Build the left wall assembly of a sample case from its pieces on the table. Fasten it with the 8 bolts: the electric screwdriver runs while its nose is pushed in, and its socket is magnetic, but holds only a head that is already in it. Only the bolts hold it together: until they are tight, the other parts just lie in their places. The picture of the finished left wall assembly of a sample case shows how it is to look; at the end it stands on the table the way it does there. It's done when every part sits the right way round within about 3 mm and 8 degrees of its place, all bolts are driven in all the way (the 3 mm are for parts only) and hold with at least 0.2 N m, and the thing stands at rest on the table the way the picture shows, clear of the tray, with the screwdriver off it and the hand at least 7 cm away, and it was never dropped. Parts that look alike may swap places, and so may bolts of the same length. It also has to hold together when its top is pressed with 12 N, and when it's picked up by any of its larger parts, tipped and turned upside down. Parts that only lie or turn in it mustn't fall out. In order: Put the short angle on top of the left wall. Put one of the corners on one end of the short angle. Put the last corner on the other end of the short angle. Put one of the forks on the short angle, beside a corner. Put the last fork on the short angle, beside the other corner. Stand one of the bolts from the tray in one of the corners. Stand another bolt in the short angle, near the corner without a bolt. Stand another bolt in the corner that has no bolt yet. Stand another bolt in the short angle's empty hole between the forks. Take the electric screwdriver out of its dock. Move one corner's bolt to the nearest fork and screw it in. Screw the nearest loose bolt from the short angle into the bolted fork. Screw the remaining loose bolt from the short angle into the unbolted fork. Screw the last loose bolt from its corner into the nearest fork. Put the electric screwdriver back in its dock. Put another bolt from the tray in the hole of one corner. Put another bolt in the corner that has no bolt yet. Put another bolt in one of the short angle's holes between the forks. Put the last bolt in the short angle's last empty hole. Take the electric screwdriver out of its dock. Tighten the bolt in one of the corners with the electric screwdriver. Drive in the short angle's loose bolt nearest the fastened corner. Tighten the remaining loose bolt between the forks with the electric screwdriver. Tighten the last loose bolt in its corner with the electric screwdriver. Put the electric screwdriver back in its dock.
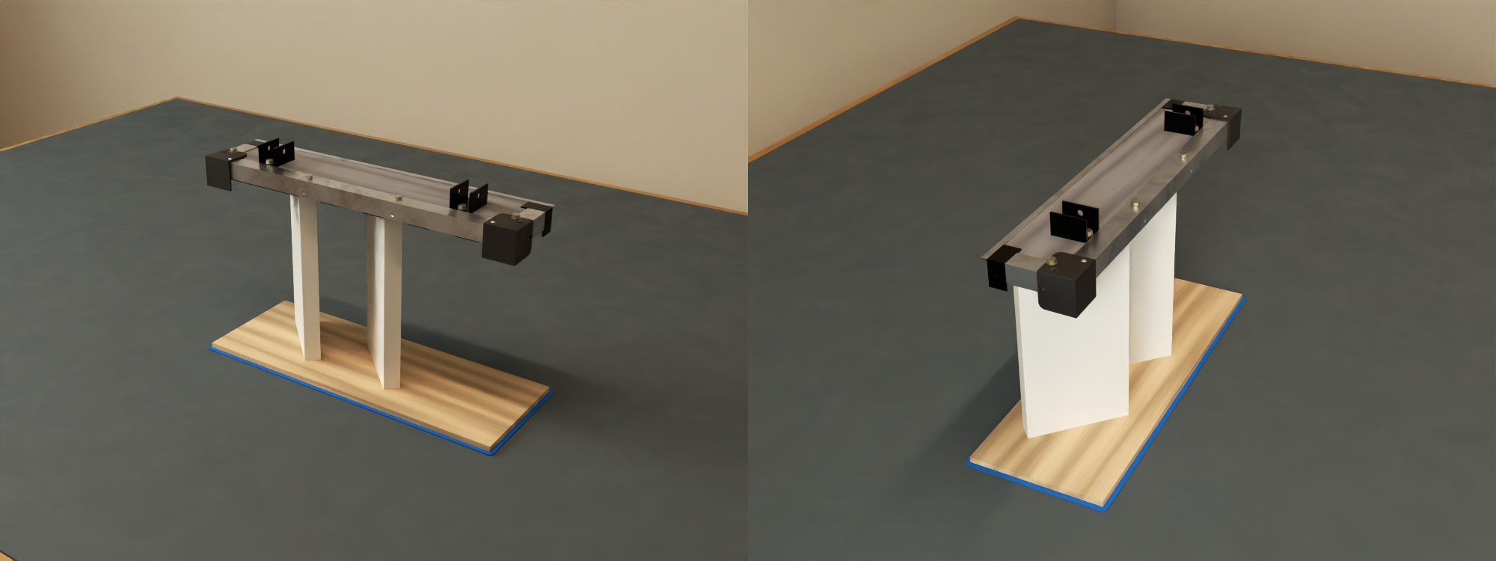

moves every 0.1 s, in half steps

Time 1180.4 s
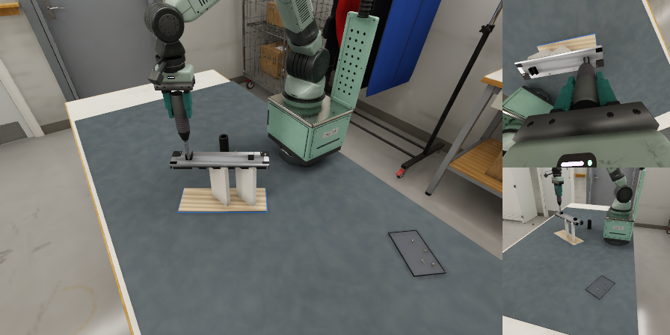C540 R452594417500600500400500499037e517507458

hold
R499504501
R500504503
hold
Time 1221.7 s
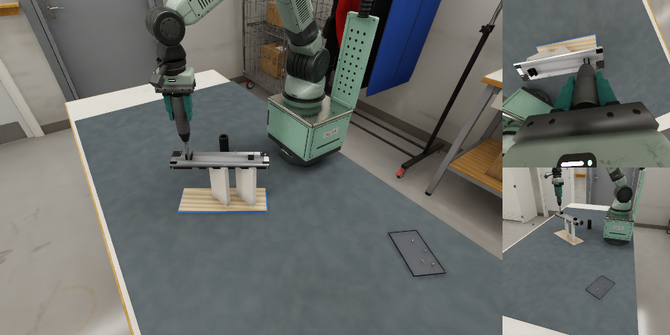C540 R452596417500600500400500499037e517507457

hold
hold
hold
hold
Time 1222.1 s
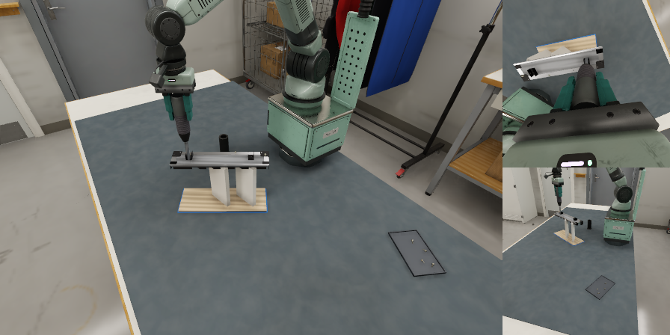C540 R452596417500600500400500499037e517507457

hold
hold
hold
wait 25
R500504503
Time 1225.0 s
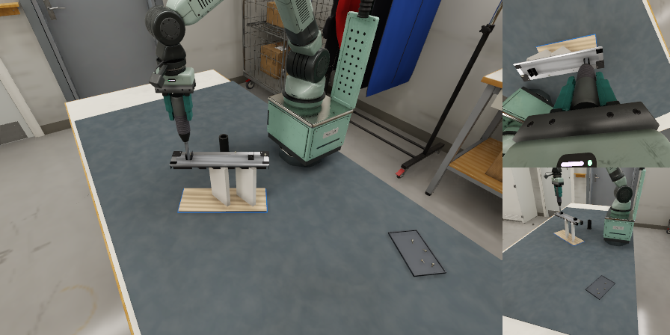C540 R452596417500600500400500499037e517507457

R500496503
R500486503
R500468503
R510450505
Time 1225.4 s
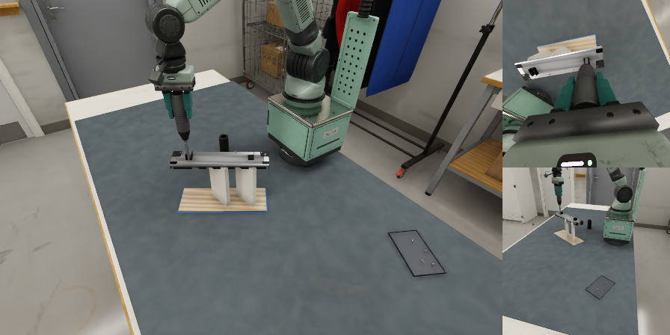C540 R452593417500600500400500499037e517506458

R538456509
R569476516
R592490522
R601496522
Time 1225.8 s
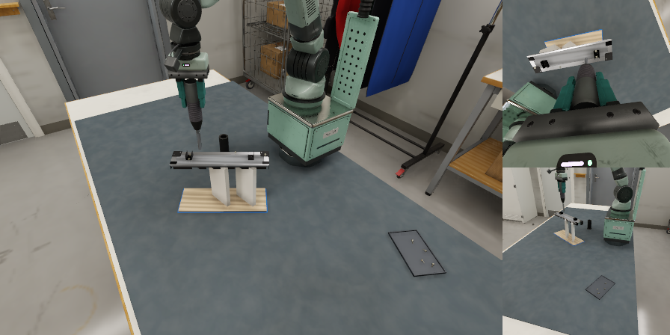C540 R464588420499600500400499499037e527500465

R599498521
R591496517
R572496514
R553498511
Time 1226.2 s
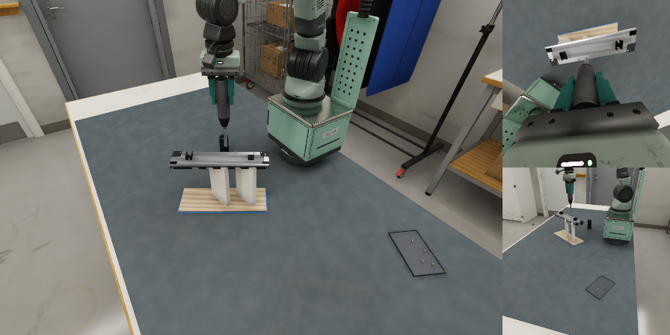C540 R483588424499600500400499499037e537495475

R534500507
R521500503
R510502499
R503504500
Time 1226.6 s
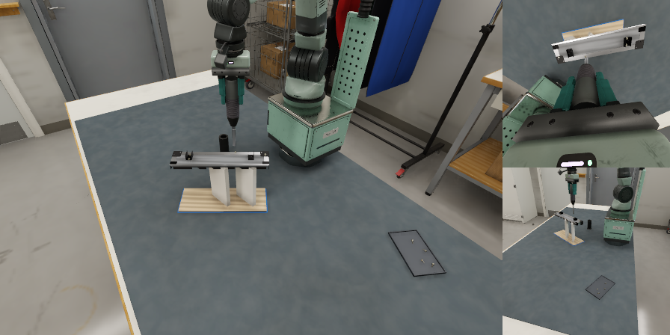C540 R488588425499600500400499499037e540495478

hold
hold
R500498500
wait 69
R501498499
R507502499
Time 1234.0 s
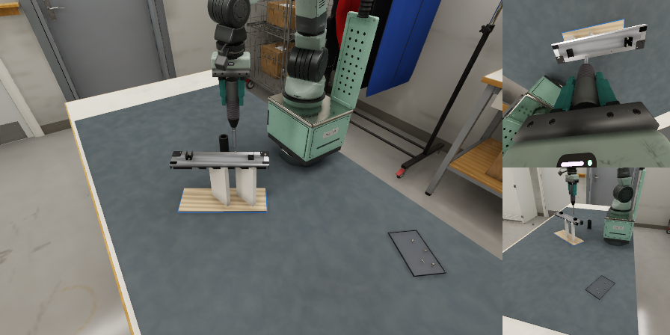C540 R488589425500600500400500499037e539495478

R511506501
R511508503
R511510506
R511514506
